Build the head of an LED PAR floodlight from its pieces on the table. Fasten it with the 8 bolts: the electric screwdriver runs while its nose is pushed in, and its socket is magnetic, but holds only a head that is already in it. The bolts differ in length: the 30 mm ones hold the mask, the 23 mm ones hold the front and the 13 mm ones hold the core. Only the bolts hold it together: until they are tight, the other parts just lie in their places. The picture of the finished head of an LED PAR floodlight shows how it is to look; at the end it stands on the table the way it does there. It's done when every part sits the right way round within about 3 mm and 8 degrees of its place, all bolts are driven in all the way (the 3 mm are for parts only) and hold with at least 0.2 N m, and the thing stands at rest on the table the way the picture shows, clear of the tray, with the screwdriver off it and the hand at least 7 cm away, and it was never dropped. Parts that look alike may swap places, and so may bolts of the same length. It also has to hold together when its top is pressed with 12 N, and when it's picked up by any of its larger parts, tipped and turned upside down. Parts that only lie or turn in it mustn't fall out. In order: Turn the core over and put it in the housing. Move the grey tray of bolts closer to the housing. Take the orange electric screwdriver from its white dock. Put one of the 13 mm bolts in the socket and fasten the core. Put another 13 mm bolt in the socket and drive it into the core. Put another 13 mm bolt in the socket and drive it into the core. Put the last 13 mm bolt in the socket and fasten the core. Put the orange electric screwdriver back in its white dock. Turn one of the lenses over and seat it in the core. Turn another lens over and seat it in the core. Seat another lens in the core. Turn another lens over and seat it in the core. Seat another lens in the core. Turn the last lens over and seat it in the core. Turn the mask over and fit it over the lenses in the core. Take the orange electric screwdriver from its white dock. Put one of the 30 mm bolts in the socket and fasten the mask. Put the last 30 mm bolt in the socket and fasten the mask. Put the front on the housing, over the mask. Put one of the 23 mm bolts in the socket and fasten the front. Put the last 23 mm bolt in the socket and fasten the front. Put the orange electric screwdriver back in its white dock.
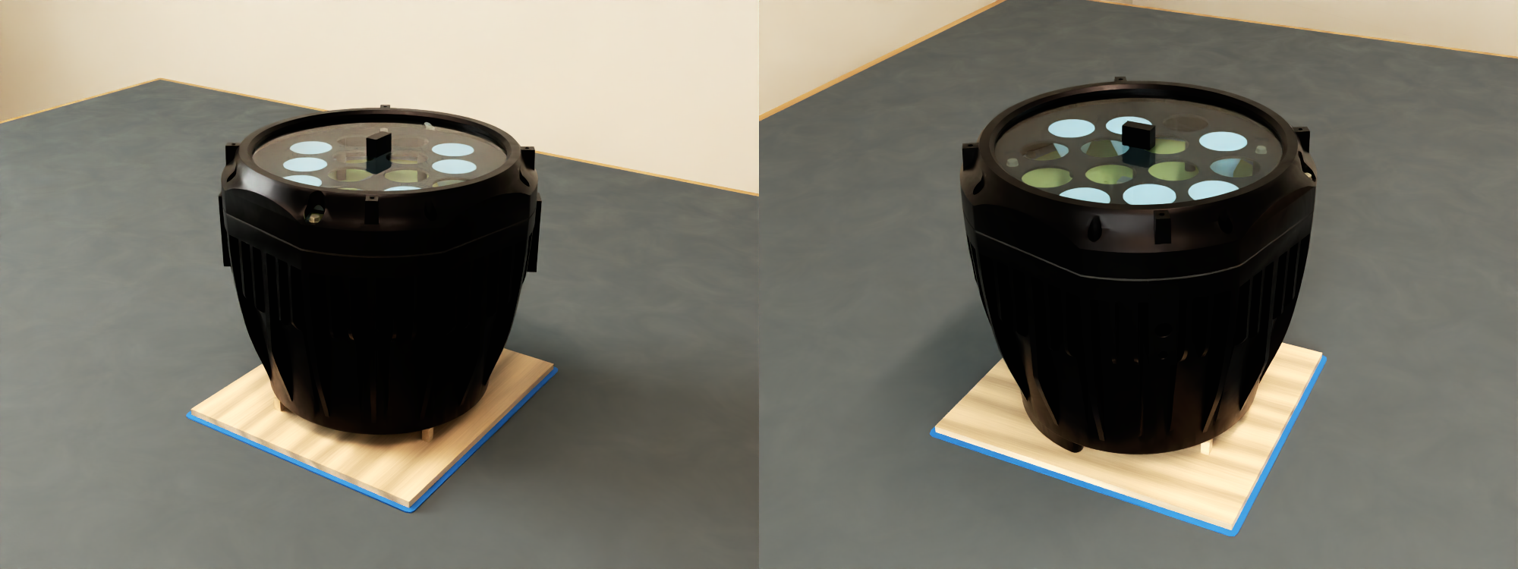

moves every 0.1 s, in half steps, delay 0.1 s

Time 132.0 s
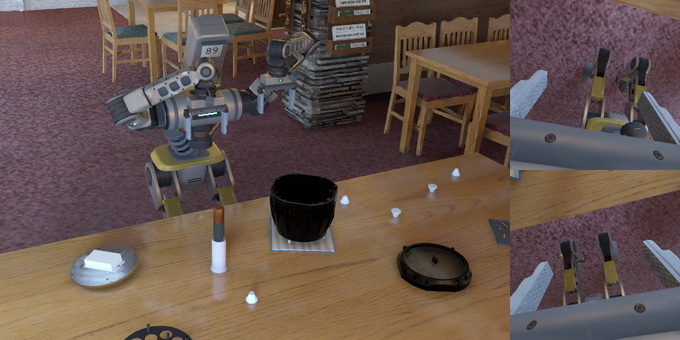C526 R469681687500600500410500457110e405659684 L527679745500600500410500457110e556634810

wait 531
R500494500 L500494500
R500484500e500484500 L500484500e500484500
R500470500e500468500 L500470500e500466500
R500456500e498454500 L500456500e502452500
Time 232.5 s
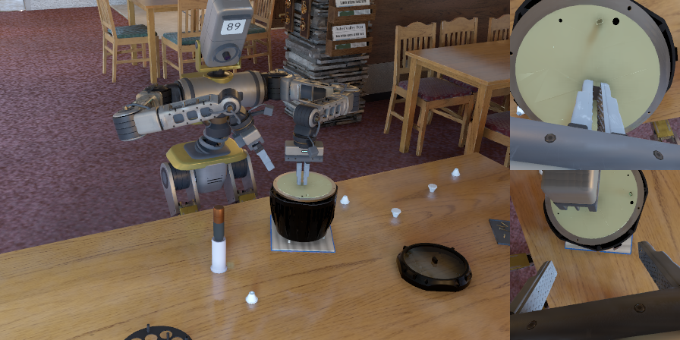C526 R516681642548586514527500404099e419652638 L544702648500600500400500502008e582655709

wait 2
L500496500
L500500500
L500506500
L500504502
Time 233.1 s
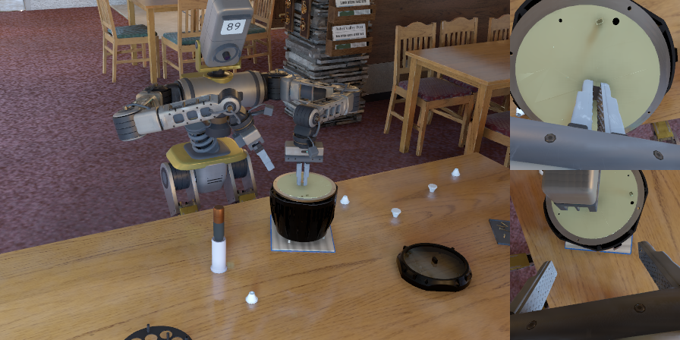C526 R516681642548586514527500404099e419652638 L544703648500600499400500502008e582655709

hold
hold
hold
hold
hold
L500496500
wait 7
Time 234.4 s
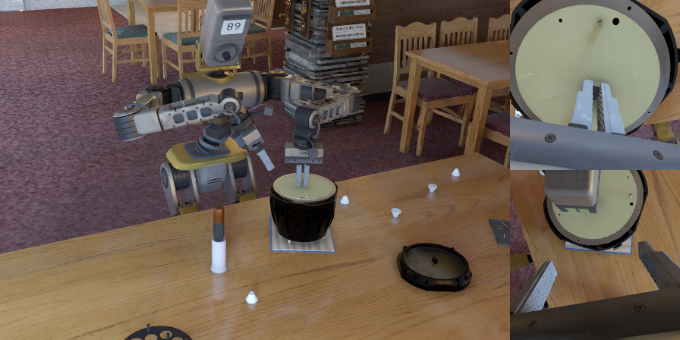C526 R516681642548586514527500404099e419652638 L544704648500600499400500502008e582656709

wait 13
L500500500
L500504500500500500500
L500504502
hold
hold
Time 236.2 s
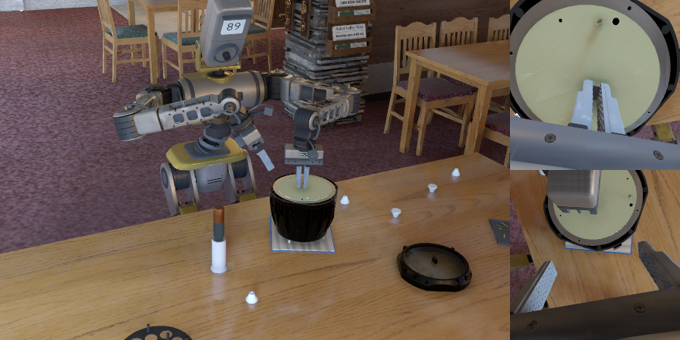C526 R516681642548586514527500404099e419652638 L544705648500600500400500502008e582657709

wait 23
L500496500
L500500500
L500504500
L498504500
L498502500
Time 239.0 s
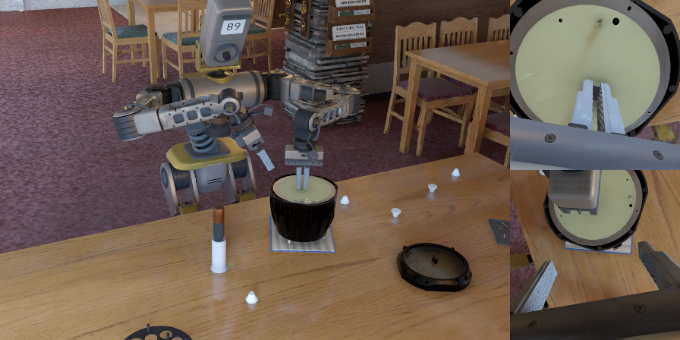C526 R516681642548586514527500404099e419652638 L544706648500600500400500502008e582657709

hold
hold
hold
hold
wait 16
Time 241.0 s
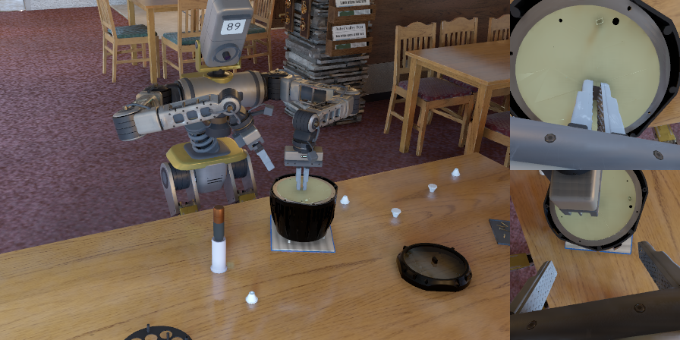C526 R516681642548586514527500404099e419652638 L544707648500600499400500502008e582657709

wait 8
L500498500500500500516
hold
hold
hold
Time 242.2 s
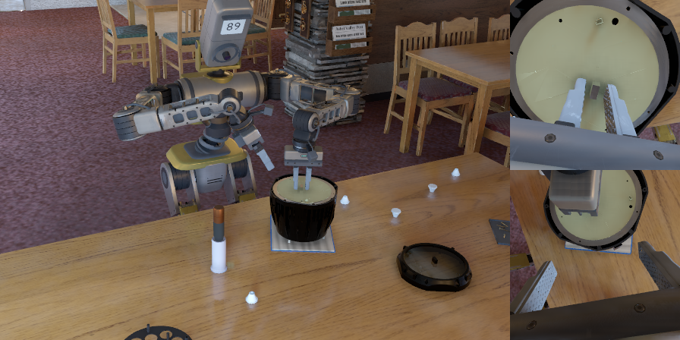C526 R516681642548586514527500404099e419652638 L544706648500600499400500502024e582657709

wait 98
L500498500
L500494500
L500486500
L500476500
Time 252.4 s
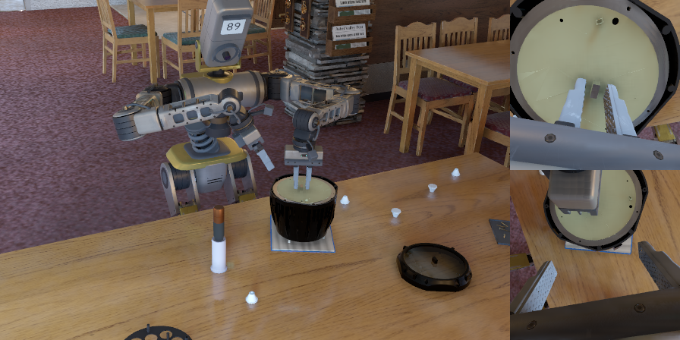C526 R516681642548586514527500404099e419652638 L544706648500600499400500502024e582657709

L502468500
L502464498
L500466498
L500470500
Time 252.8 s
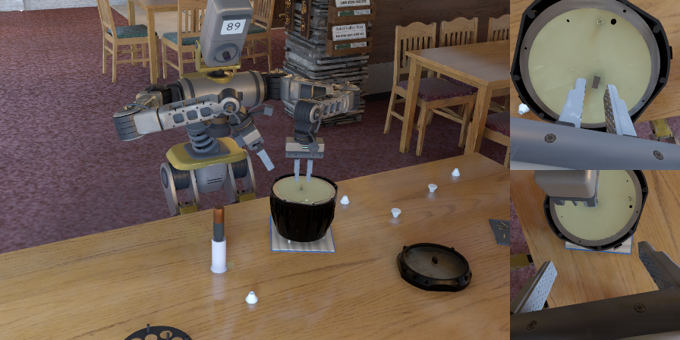C526 R516681642548586514527500404099e419652638 L544698648500600499400500502024e581653709

L500480500
hold
hold
L500500500
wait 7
B500500498
R496500497500502500500 L496500497 B500500493
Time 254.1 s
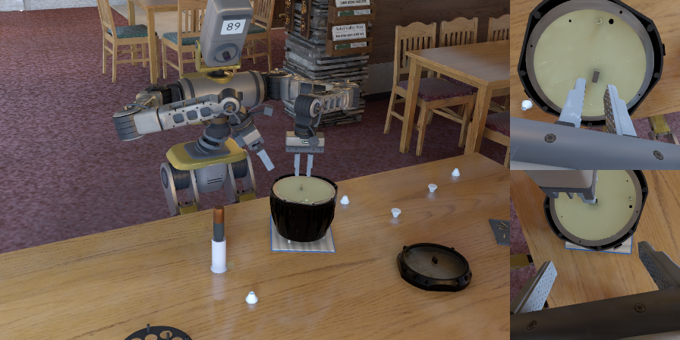C526 R516681642548586514527500404099e419652638 L544695648500600499400500502024e581652709

R489500496 L489500492500502500500 B500500487
R483500493500504500500 L482500488500506500500 B500500480
R479500492500506500500e479494504 L480500488500506500500 B500500473
R477500492500506500500 L478500486500506500500 B500500466
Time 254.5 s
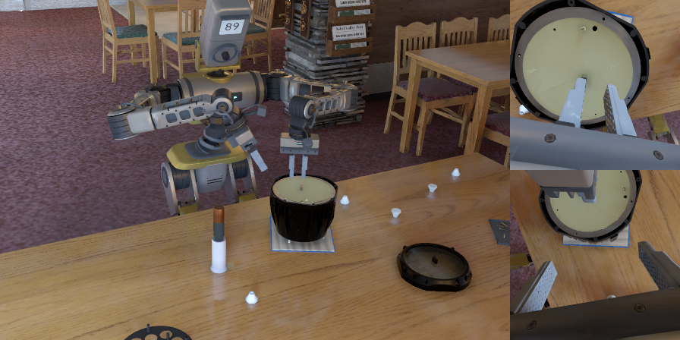C526 R508681639549587510520500402099e410652642 L536695643500600499400500510024e576652700

R477498494500506500500 L478500486500506500500 B500500460
R477500494500506500500 L476500487500506500500 B500500455
R478500496500506500500 L478500490500506500500 B500500449
R478500498500506500500 L479500492500506500500 B500500443
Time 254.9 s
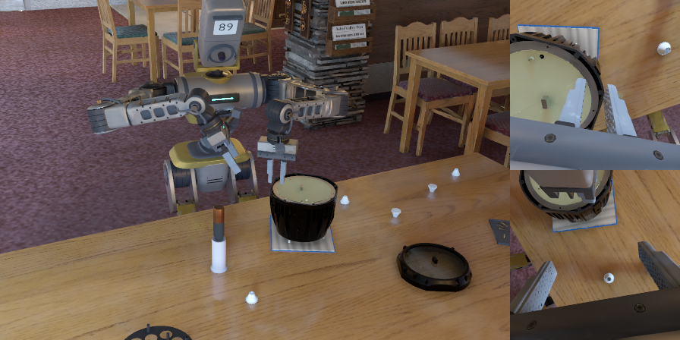C526 R492681635550586503506500400099e396652649 L521695634500600500403500524024e568652688

R480500498500506500500 L479500494500504500500 B500500438
R480500498 L481500494500504500500 B500500434
R484500499500504500500 L483500495500504500500 B500500430
R484500501 L482500497500504500500 B500500427
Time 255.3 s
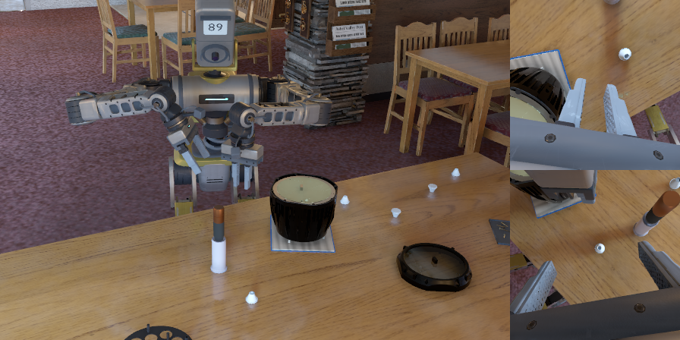C526 R467681633550586492483500401099e376653667 L495695627500600500410500545024e551652670

R486500501500504500500 L484498499498504500500 B500500423
R487500504 L486498501498504500500 B500500420
R489500504500502500500 L488500500 B500500418
R491500502500502500500 L490500500500502500500 B500500417
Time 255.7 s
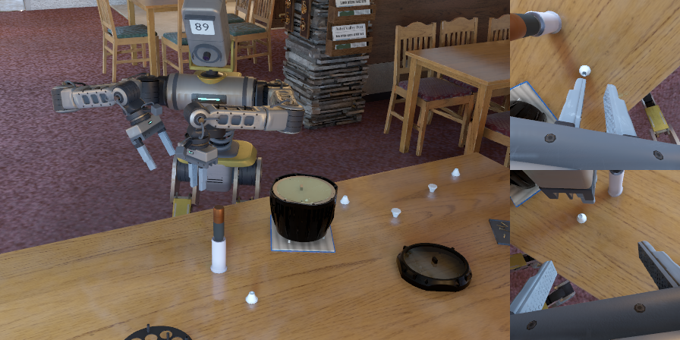C526 R438681638546586479459500409099e358653694 L463695625500600499425500566024e528652653

R494500501 L494500501 B500500416
R496500501500502500500 L496500501500502500500 B500500415
R497500504 L496500501 B500500415
L498500502 B500500416
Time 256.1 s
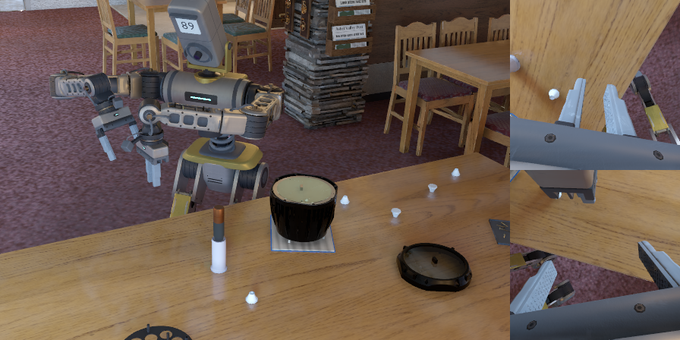C526 R410681651539586468436500423099e348653725 L431695631500600500445500584024e501652643

R500500500 L502500500 B500500417
R502500498 L504500499 B500500419
R505500497502498500500 L505500497e509494498 B500500421
R505500495 L507500497500498502500 B500500424
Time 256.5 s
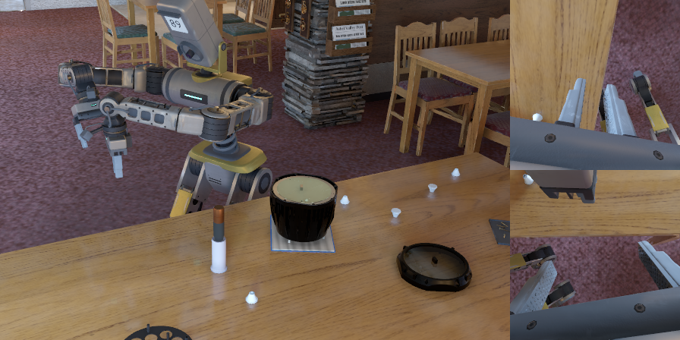C526 R386681672528586458417500444099e347653764 L400695647500600499471500596024e468652638

R505500493500498500500 L507500495 B500500427
R506500491 L508500491500496500500 B500500430
R506500489500498500500 L510500492 B500500435
R508500487500496500500 L512500490500496500500 B500500440
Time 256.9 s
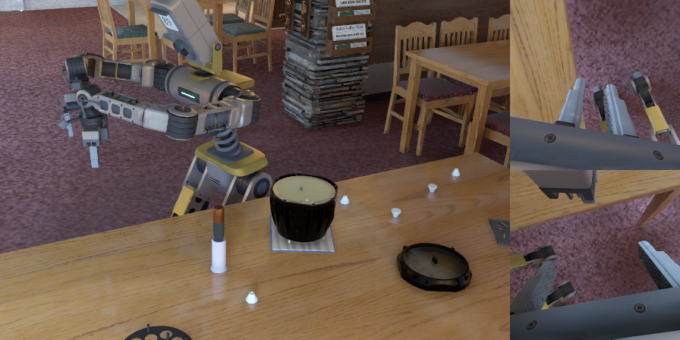C526 R374681689520586454408500460099e352653783 L384695662499600500488500599024e452651639

R509500485500494500500 L513500486500496500500 B500500444
R509500485 L511500484500496500500 B500500449
R507500485500496500500 L511500484500496500500 B500500456
R508500481500494500500 L514500482500494500500 B500500462
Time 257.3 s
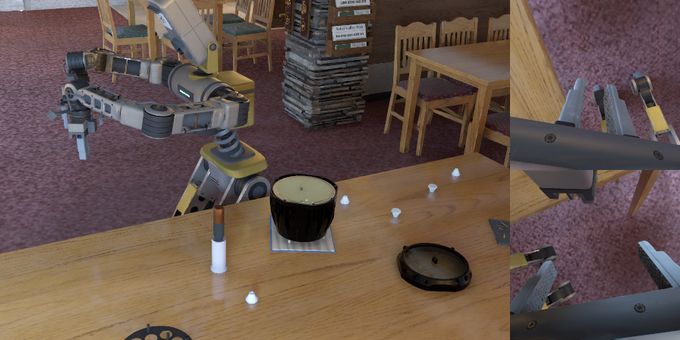C526 R366681705513586451403500475099e361653802 L372695676499600500504500600024e433652642

R508500479500494500500 L514500480500494500500 B500500468
R508500479500496500500 L514500480500494500500 B500500474
R508500479500494500500e498490479 L514500480500494500500 B500500481
R508500477500494500500 L514500480502494500500 B500500488
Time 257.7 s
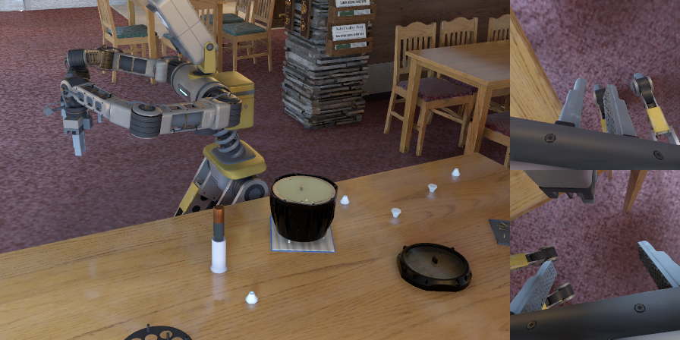C526 R364681710511586451402500479099e364653806 L368695681499600499508501600024e428652642

R508498477500494502500 L514500478502494500500 B500500494
R508500477500494500500 L512500478500494500500
R508500481500496500500 L511500484
R504500489500498500500 L508500489500498500500
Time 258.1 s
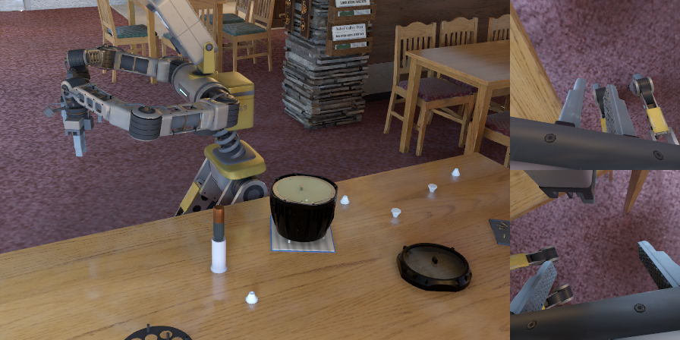C526 R365681707512586451403500477099e365652804 L370695679499600500506500600024e429653640

R501500494500498500500 L505500493500498500500
R500500498
hold
hold
